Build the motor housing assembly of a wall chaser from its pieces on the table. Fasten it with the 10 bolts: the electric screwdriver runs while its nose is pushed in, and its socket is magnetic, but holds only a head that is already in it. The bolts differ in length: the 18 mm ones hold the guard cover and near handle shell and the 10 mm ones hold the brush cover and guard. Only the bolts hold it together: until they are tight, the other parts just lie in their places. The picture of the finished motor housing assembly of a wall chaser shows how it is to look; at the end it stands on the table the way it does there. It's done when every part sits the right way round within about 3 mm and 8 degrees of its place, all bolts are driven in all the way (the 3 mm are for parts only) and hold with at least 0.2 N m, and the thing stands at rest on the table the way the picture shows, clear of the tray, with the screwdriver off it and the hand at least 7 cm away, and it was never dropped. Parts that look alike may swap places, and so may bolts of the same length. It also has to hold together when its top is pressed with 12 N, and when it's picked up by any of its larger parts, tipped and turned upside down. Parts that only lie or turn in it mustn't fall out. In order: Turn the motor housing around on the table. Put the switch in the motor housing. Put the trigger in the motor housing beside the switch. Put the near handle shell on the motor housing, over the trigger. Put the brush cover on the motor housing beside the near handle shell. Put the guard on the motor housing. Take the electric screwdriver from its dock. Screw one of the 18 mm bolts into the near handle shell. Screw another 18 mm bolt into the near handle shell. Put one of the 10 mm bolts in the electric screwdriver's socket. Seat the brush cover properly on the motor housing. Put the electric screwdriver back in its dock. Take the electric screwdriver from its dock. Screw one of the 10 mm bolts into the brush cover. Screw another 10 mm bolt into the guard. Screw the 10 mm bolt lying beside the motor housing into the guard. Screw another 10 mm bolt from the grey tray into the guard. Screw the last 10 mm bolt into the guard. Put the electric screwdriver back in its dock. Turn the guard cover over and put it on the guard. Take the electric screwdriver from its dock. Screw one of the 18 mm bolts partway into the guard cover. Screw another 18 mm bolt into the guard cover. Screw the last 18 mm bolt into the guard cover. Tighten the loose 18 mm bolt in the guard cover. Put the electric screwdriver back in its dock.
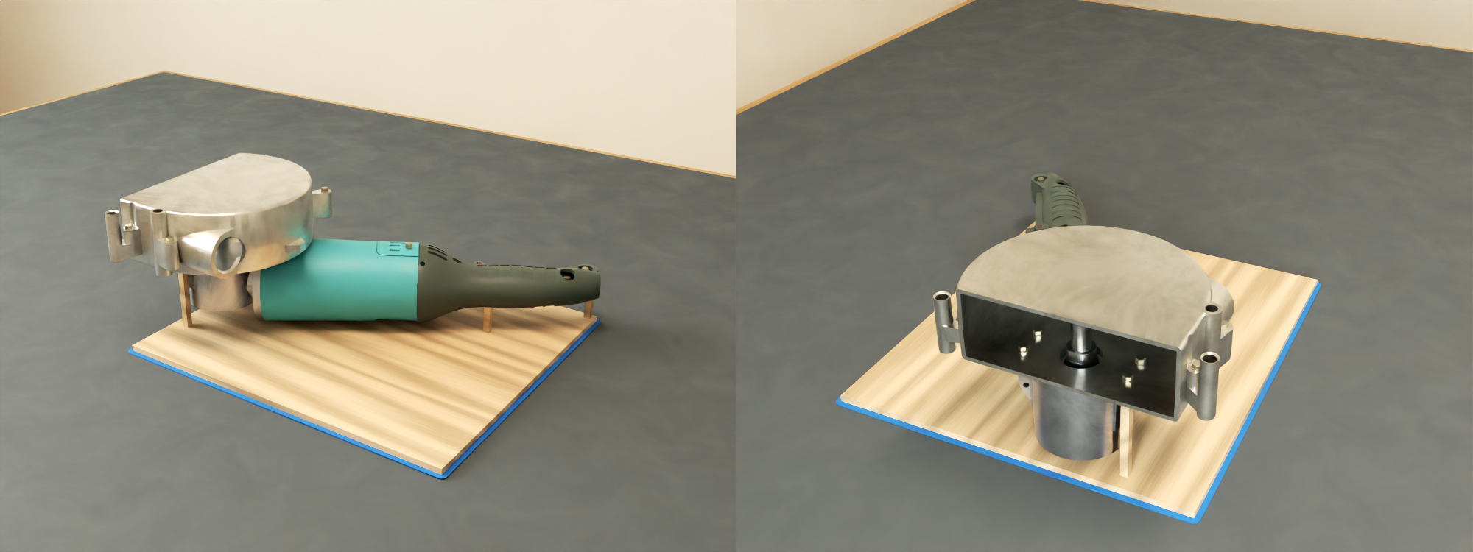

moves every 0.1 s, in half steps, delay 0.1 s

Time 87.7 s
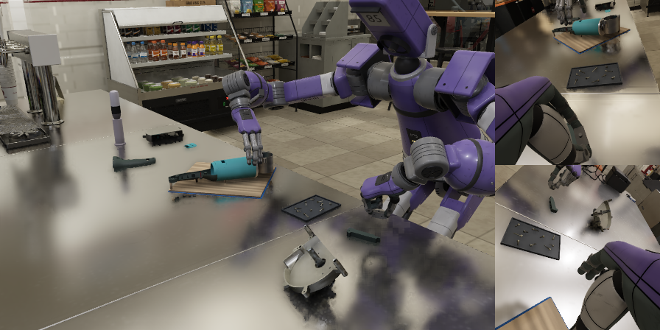C520 R501612578499600502531502405096t515489623i521604625m504604626r487605622e522585661 L578626505514594531590501456012t515472624i515435625m506455563r490457556e663596486

B500500519
B500500536
B500500551
B500500558
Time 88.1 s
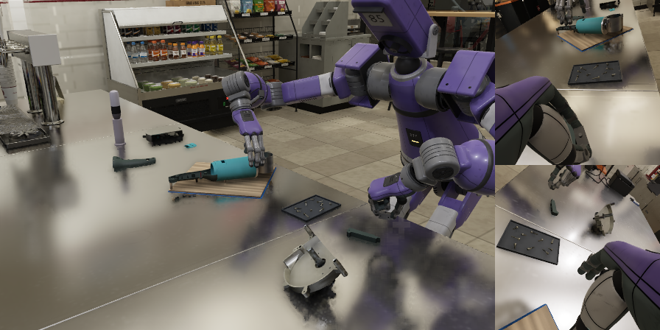C520 R503612571499600502536502407096t515489623i521604625m504604626r487605622e519585655 L584626502513594532592501461012t515472624i515435625m506455563r490457556e669596488

B500500558
B500500550
B500500536
B500499518
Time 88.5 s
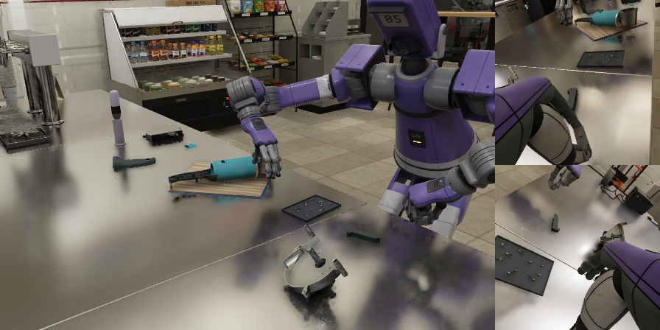C520 R511612548498600502551502414096t515489623i521604625m504604626r487605622e514585634 L602626494507594534597501477012t515472624i515435625m506455563r490457556e689596495

hold
hold
hold
hold
